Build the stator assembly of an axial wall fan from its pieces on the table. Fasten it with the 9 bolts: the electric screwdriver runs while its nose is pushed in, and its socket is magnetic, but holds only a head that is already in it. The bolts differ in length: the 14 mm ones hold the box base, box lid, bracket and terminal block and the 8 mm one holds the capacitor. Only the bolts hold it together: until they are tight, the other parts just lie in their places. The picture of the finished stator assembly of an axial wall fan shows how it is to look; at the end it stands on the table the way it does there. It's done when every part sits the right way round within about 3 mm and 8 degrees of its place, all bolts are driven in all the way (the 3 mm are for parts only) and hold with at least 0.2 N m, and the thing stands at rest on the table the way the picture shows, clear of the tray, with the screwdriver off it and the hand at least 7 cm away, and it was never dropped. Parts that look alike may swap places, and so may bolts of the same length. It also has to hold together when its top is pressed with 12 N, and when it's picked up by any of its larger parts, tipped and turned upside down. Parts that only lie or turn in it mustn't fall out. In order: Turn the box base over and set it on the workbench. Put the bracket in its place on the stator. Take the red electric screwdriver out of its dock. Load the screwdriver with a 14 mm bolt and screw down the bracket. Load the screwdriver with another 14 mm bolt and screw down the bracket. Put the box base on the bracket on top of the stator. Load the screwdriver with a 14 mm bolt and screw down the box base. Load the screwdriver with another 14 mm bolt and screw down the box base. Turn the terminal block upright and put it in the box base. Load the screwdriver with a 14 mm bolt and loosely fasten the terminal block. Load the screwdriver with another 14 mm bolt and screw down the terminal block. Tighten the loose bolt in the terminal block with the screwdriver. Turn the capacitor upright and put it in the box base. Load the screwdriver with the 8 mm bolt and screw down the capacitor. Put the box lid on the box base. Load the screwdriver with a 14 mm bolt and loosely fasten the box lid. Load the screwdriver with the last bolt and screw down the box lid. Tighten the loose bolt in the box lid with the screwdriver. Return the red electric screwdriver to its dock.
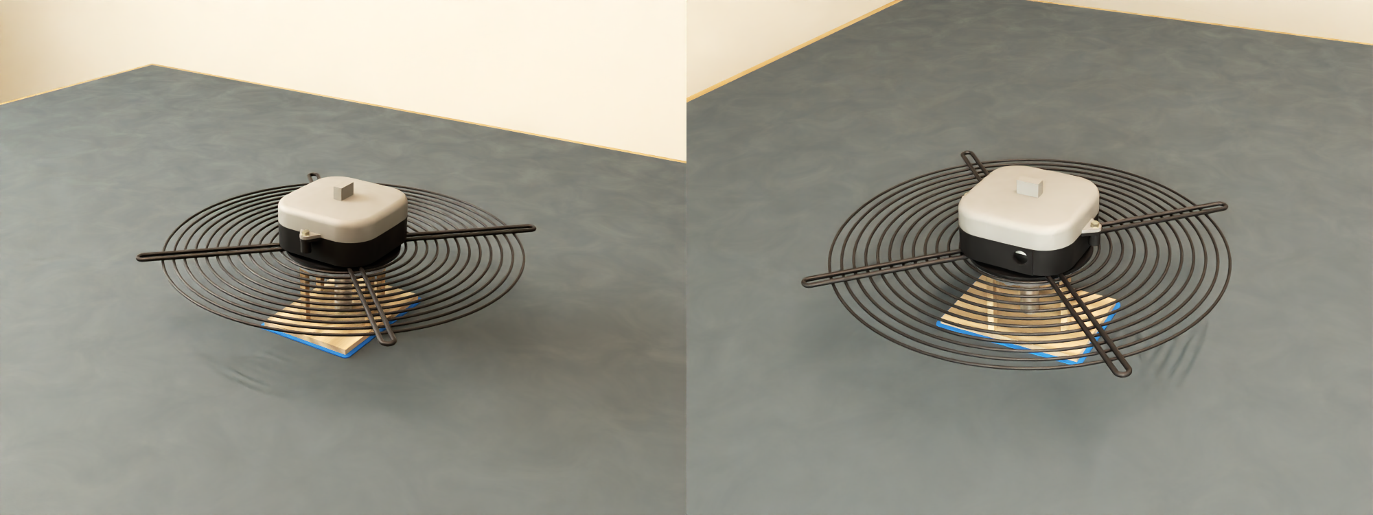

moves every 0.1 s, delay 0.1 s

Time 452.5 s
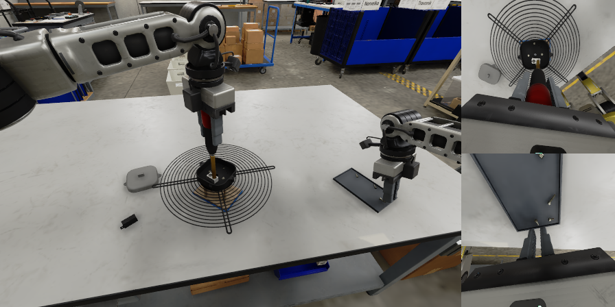C539 R612612335518594470585501553011e608542282 L490565342501600500564500423035e429519303 E500540

hold
hold
hold
hold
hold
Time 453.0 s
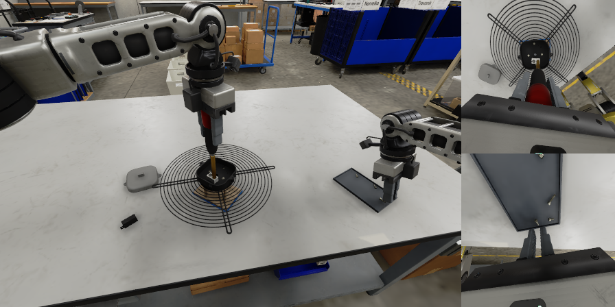C539 R612612335518594470585501553011e608542282 L490565342501600500564500423035e429519303 E500540

hold
L500505501
hold
hold
hold
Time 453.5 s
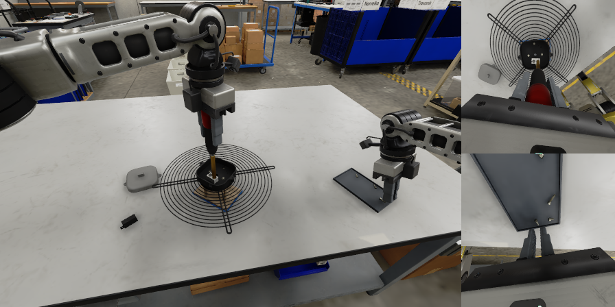C539 R612612335518594470585501553011e608542282 L490565342501600500564500423035e429519303 E500540

hold
hold
hold
hold
hold
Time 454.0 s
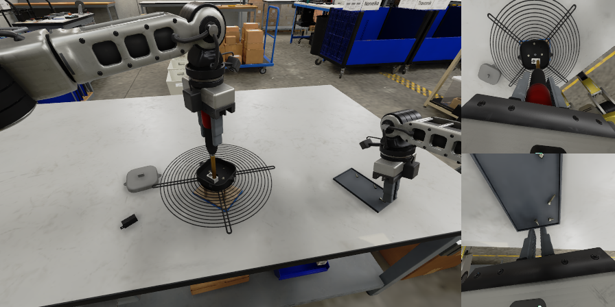C539 R612612335518594470585501553011e608542282 L490565342501600500564500423035e429519303 E500540

hold
Le499508501
L499504501
L499501500
L499498501
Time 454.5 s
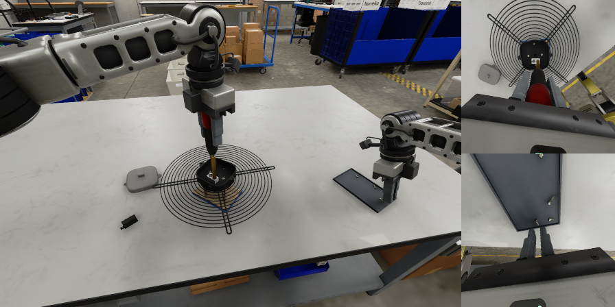C539 R612613335518594470585501553011e607542282 L490565342501600500564499423035e429521303 E500540

L499498501500500501500
hold
hold
hold
hold
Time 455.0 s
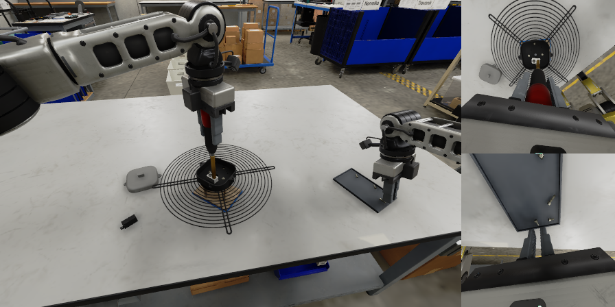C539 R612613335518594470585501553011e607542282 L490564342501600500563500423035e429520303 E500540

hold
hold
L500498500
hold
L500498500
hold
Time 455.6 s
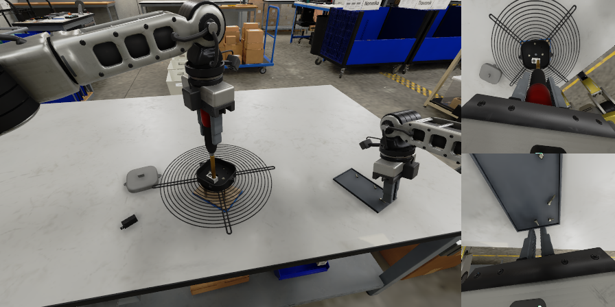C539 R612613335518594470585501553011e608542282 L489564342501600500564500423035e429520303 E500540

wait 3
L500498500
L501495500
L501495500
L500498499
hold
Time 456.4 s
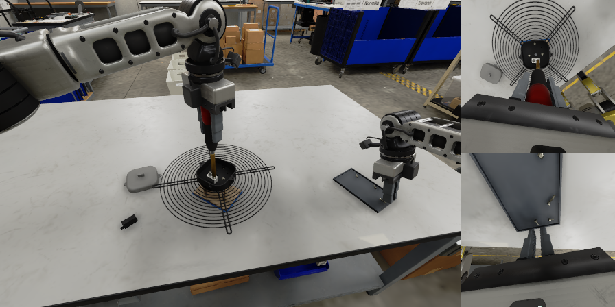C539 R612613335518594470585501553011e607542282 L490563342501600501563500423035e430520303 E500540

hold
hold
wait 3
L500500500
L501501500
L501501500
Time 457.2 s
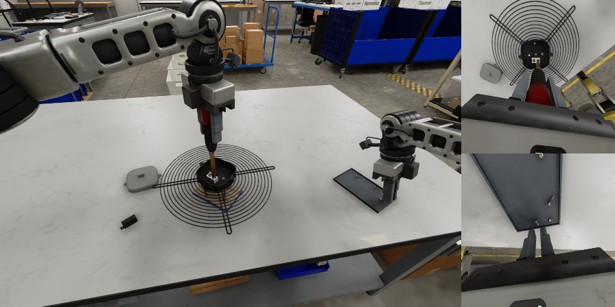C539 R612613335518594470585501553011e607542282 L490563342501600500564500423035e430520303 E500540

L501501500
L500502500
hold
hold
L500499500
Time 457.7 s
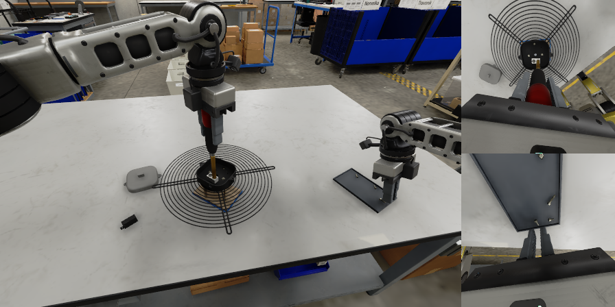C539 R612613335518594470585501553011e607542282 L490564342501600500564500423035e430520303 E500540

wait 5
L500500500
L500502500
L500502500
L500503500
hold
L500504500
hold
hold
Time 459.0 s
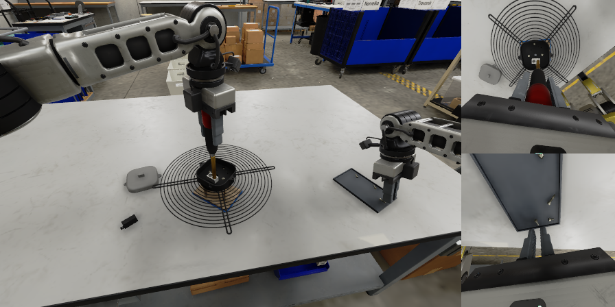C539 R612613335518594470585501553011e607542282 L490565342501600501564500423035e430521303 E500540

hold
hold
hold
L500504500
hold
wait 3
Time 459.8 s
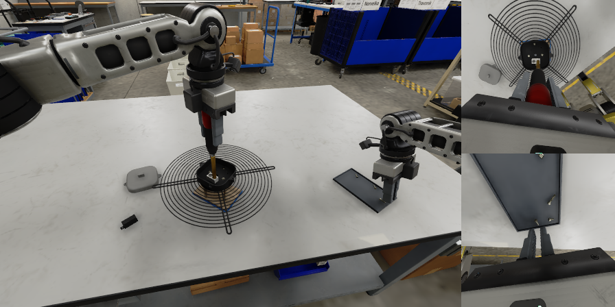C539 R612613335518594470585501553011e607542282 L490565342501600501564500423035e430521303 E500540

hold
hold
hold
hold
hold
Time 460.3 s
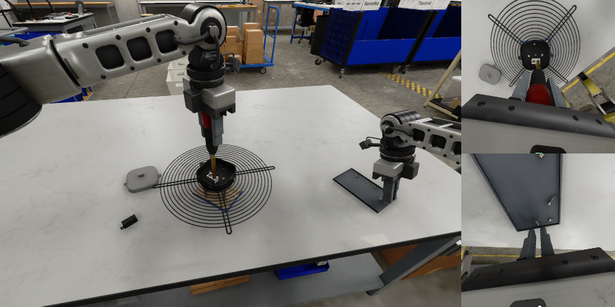C539 R612613335518594470585501553011e607542282 L490565342501600501564500423035e430521303 E500540

hold
L500504500
hold
hold
L499504500
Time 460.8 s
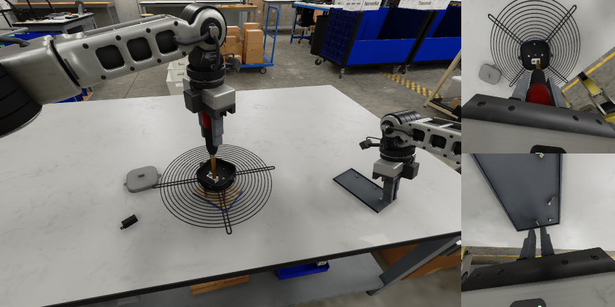C539 R612613335518594470585501553011e607542282 L490565342501600501564500423035e430521303 E500540

hold
L500504500
L500504500
hold
hold
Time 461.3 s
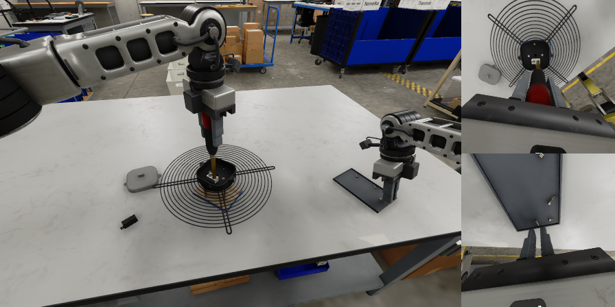C539 R612613335518594470585501553011e607542282 L490565342501600501564500423035e429521303 E500540

hold
hold
Le500507501
L500503500
L499500500
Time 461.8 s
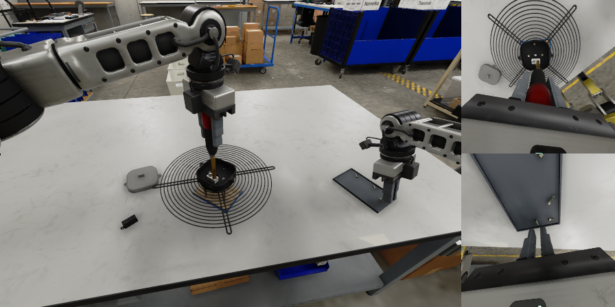C539 R612613335518594470585501553011e607542282 L490566342501600501564500423035e429522303 E500540

L499497500
L499498500
hold
hold
hold
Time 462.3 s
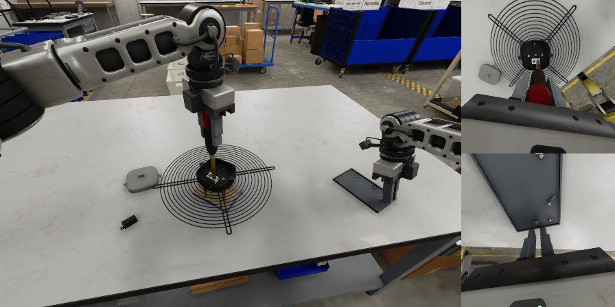C539 R612613335518594470585501553011e607542282 L490565342501600500564500423035e429522303 E500540

hold
hold
hold
hold
hold
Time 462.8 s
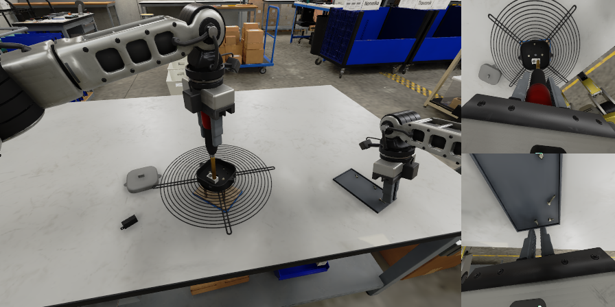C539 R612613335518594470585501553011e607542282 L490565342501600500564500423035e429522303 E500540

hold
hold
hold
hold
hold
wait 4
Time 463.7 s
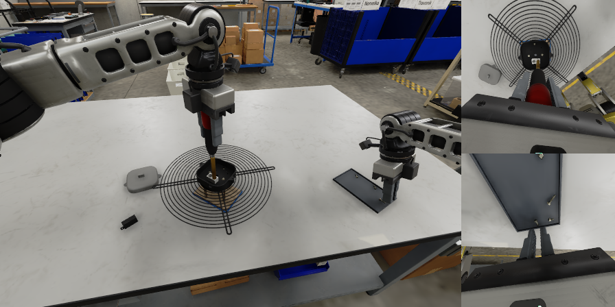C539 R612613335518594470585501553011e607542282 L490565342501600500564500423035e429522303 E500540

hold
hold
hold
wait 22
R500503500 L500497500500497500500
R500508502501500499500 L500495500500492500500
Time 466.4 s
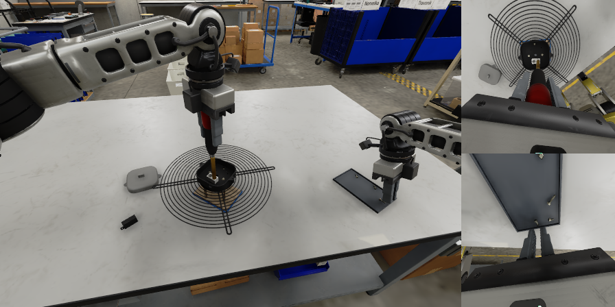C539 R612613335518594470585501553011e607542282 L490565342501600500564500423035e429522303 E500540

R500510502 L500493500500492501500
R500509501 L501493499
R500507500 L501491500
R500504500500500500489 L501485501
R500502500 L500486500
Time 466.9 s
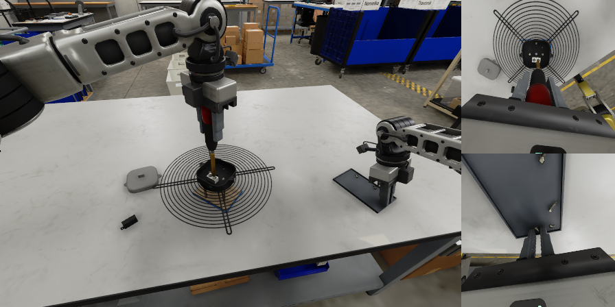C539 R612617336519594471585500553011e606544283 L490561342500600500570500429035e430521303 E500540

hold
L500498500
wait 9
R501500499
R500496499
R500494500503500502500
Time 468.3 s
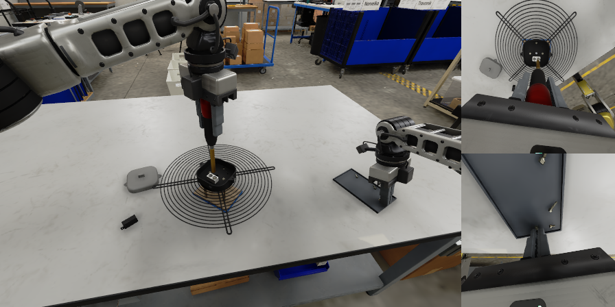C539 R612617336518594471585500553002e606544283 L490559342500600500570500429035e431519303 E500540

R499494502510500506500
R500496504516500510500
R500499505519500512500
R500502505517499511500
R499505503510499507500
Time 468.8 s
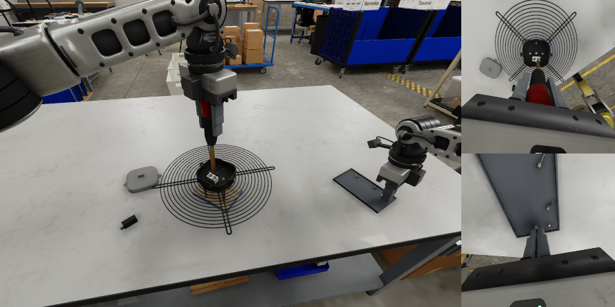C539 R612615337507599491585499553002e615542273 L490559342500600500570500429035e431519303 E500540

R499506501
hold
R500501500500500500514
R501500499500501500507
hold
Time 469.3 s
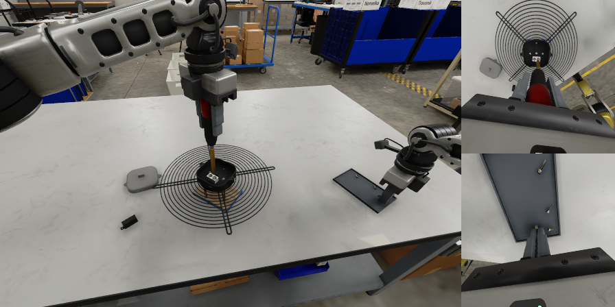C539 R611617338500600500584500554002e618542269 L490559342500600500570500429035e431519303 E500540

R500500500500500500500
R499501500
R499503501
R499504501
R500503501
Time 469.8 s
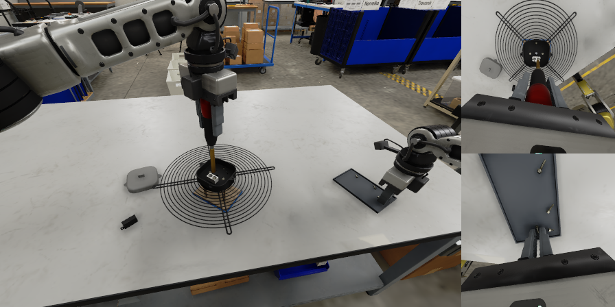C539 R611618338500600500584500554007e618543269 L490559342500600500570500429035e431519303 E500540

R500502501500500500493
hold
R500502500
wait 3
R500502499
hold
hold
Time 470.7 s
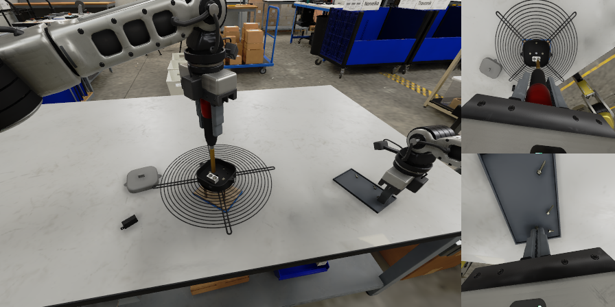C539 R611618339500600500584500553002e618543269 L490559342500600500570500429035e431519303 E500540

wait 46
R500501499 L501498500
R500493499 L504489498
R499482499 L510480496500501499500
R490472499501496506500 L524482490
R478469497501491513500 L538491483500502500500
R462477494502485522500 L547496480500503500500
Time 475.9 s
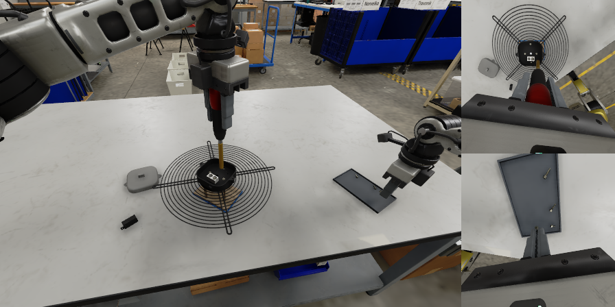C539 R608609338494600500582504557002e619541268 L497553339501600500569499428035e435516303 E500540

R449485492504480529500 L547498480501503500500
R443488490507479533500 L546499482500503500500
R442487488510479534500 L546499483500503500500
R444486488513481534500 L545499484500503499500
R445486488515482535500 L542500485
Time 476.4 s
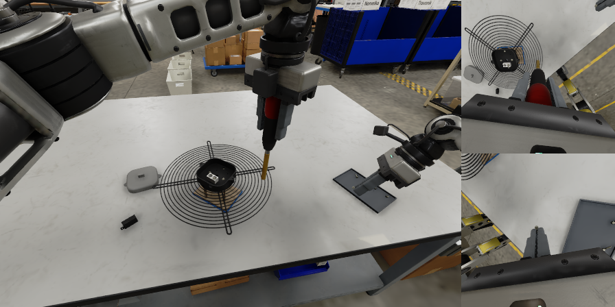C539 R580601333443582500545531584002e621543263 L522552329501600500565500424035e455514302 E500540

R446487488517484535500 L531500488500502500500
R445487488519487534500 L520499492
R447486488520490533500e495522496 L509499497
R450485489520492532500
R456489492517495525500
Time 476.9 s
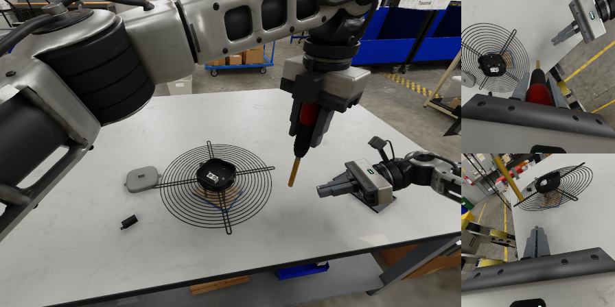C539 R551593326405532500505514599002e620553259 L535552324501600500563500422035e468513299 E500540

R461494494511498517500
R470497496506499509500
R480498499
R489499500
hold
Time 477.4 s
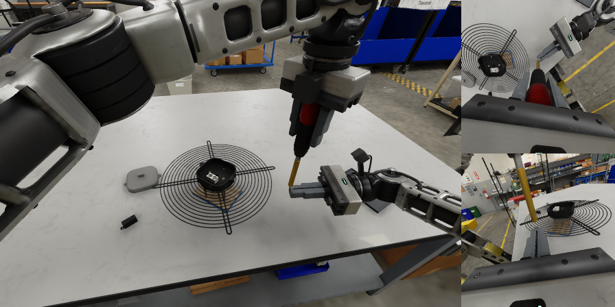C539 R535590324401510500500500600002e615562261 L534552324501600500563500422035e468513299 E500540

R500500500
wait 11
R499499500
R496496498
R494494497
R497494498
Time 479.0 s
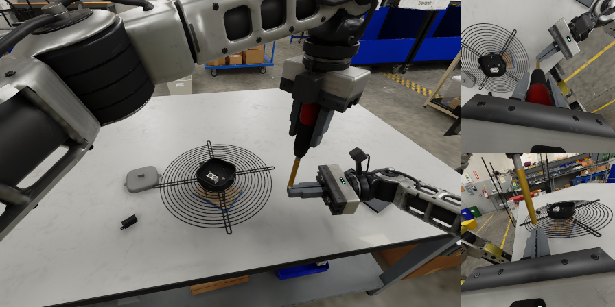C539 R534590324401510500500500600002e615562261 L534552324501600500563500422035e468513299 E500540

R500496499
R500496500
R500495500
R500496501
R500497502
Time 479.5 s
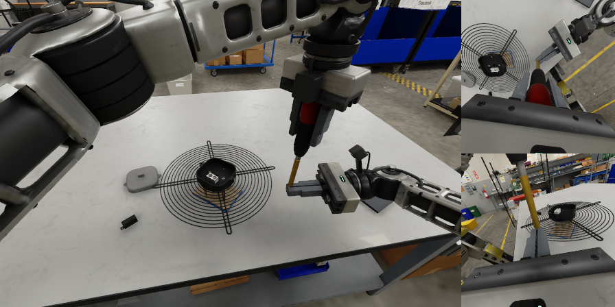C539 R533588324401511500500500600002e616561260 L534552324501600500563500422035e468513299 E500540

R499497500
R499497498
R501498497
R502498498 L500502500501497499500
R502498500 L499502500501485500500
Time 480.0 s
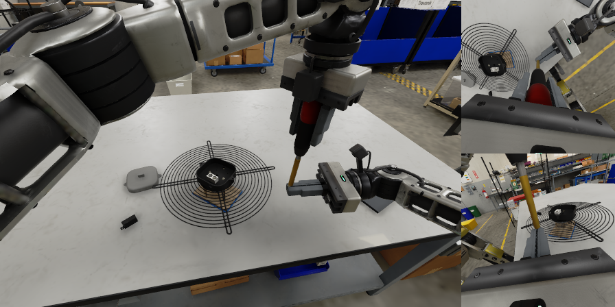C539 R533587323401511500500500600002e616561260 L534551324501600500563499422035e469513299 E500540

R501498501 L499502500500473500500
R500499502 L500502499500468500500
R499499501 L500502498499467500500
R499499499 L499502498499467500500
R500499497 L499502499499467500500
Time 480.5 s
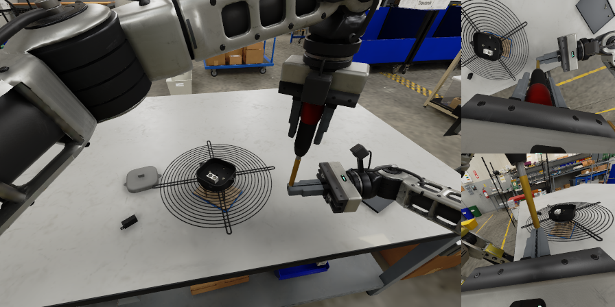C539 R533587324401511500500500600002e616561260 L534551324501600501590499457035e468512299 E500540

R501498499 L499502500500467500500
R502498500 L499502500500467500500
R501498501 L499501500500467500500
R500499502 L499502500499467501500
R499499501 L499502500499466501500
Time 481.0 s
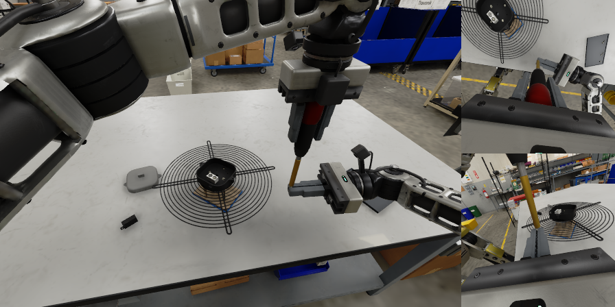C539 R534587323401511500500500600001e617561260 L534551324501600501599499517035e467511299 E500540

R499499499 L500502500500466500500
L500502500500467500500
R501498499 L500502500500472500500
R501499500 L500501500500491500500
R501499501 L499501500500507500500
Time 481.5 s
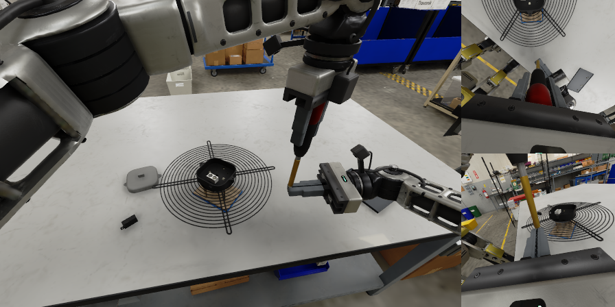C539 R533587323401511500500500600002e617561260 L534551324500600501573500568035e468510298 E500540

L499502499500503500500
L500502499500494500500
R500498500 L500501499500498500500
L499500500500506500500
L499501500500503500500
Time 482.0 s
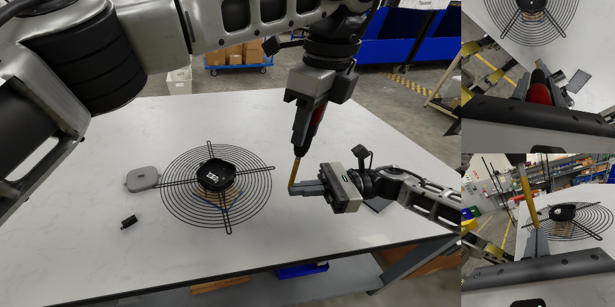C539 R534587323401511500500500600001e616561260 L534551324500600501574499567035e467510298 E500540

L500502500500498500500
R500500500 L500502500
L500501500500500500500
R500500500
L500501500
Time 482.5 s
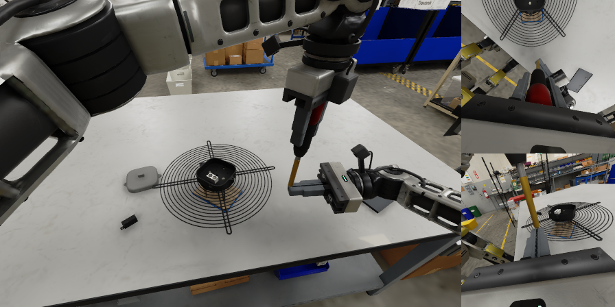C539 R534587323401511500500500600002e616561260 L534551324500600501575499566035e467510298 E500540

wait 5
R500500500
R500499501
R500498501
R499497500
R499497498
hold
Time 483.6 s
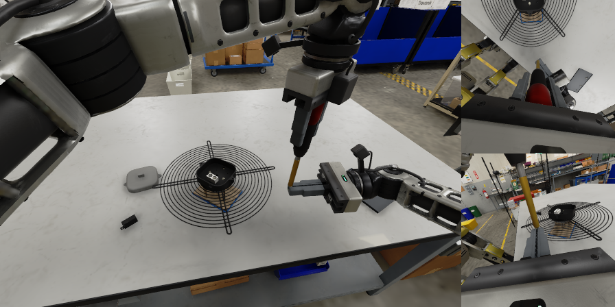C539 R534587324401511500500500600002e616561260 L534552324500600501575499566035e467510298 E500540

R501498500 L500501500500500500500
R501498501
R500498503
R499498502 L500502500500508500500
R498499499 L500502500500521500500
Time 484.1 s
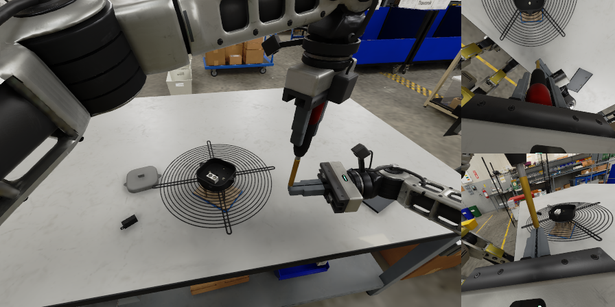C539 R534587324401511500500500600002e616561260 L534551324500600501575499566035e467510298 E500540

R498499497 L500501500499529500500
L501500500500532500500
R501500499 L501500500501533500500
R501500500 L501500500501533500500
R500500502 L500500500501532500500
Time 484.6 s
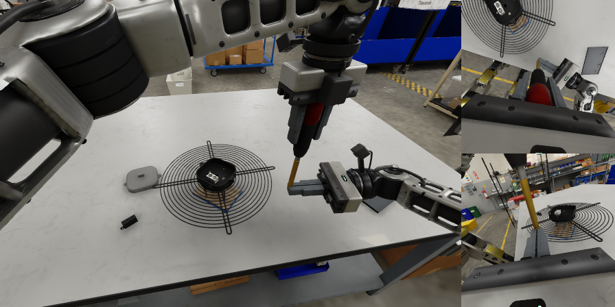C539 R533587323401511500500500600001e616561260 L534552324500600500598500521035e468511299 E500540

L500500500500532500500
R499499500 L500500500500533500500
R499499499 L500499499500533500500
R499499498 L500500499500532500500
R500500499 L500500499500532499500
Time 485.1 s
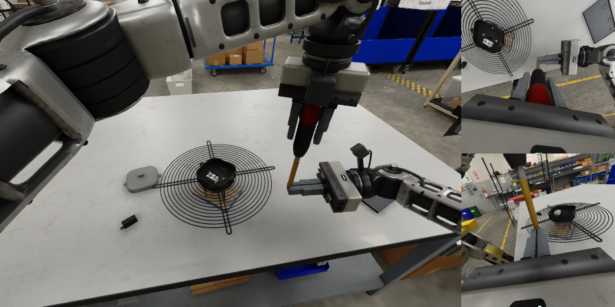C539 R533587324401511500500500600002e616561260 L534552324500600501592500461035e467512299 E500540

R501499501 L500500500500532499500
R500499502 L501500500500533500500
Re501497503 L500500500500521500500
R500499500 L500500500500499500500
hold
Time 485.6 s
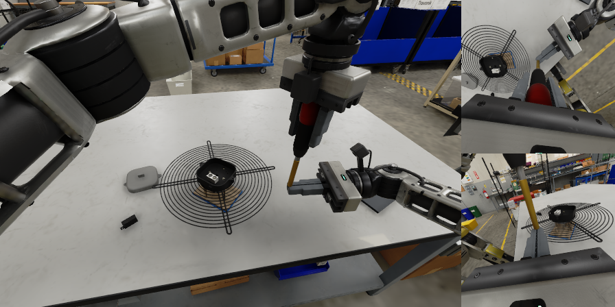C539 R533586324401511500500500600001e616561261 L534552324501600501559500419035e467512299 E500540

L501500500499502500500
hold
L500501500500497500500
L500501500500494500500
L500500500500499500500
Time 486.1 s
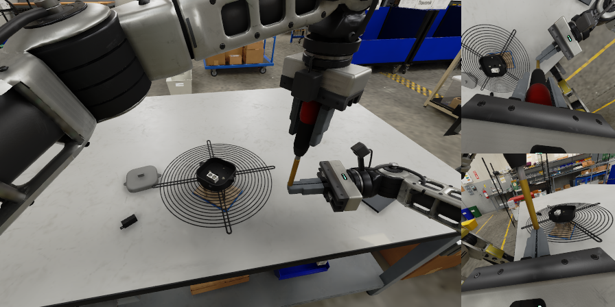C539 R533586324401511500500500600001e617560261 L534551324501600501562500422035e468512299 E500540

L500500500500503500500
R499500500 L500500500500501500500
hold
hold
L500500499500500499500
